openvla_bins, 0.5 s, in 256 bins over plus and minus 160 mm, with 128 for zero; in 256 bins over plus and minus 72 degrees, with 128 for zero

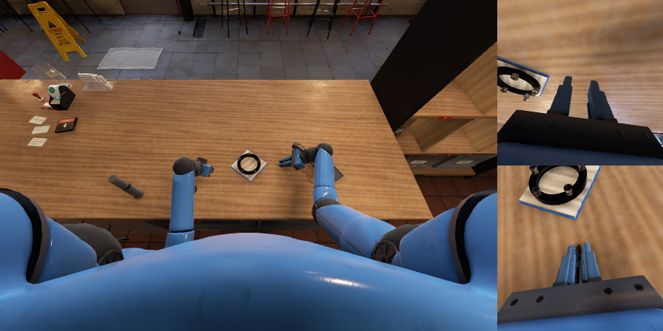R 176 -10 942, -70 23 67, 15 -87 46, 11. L -195 16 864, 16 4 99, -94 -30 16, 28. Base. Head 0 62. Camera 846, 0 -47 -88

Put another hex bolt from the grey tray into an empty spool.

126 120 113 129 136 119 0 128 128 128 128 128 128 77 128 128 128 128 128
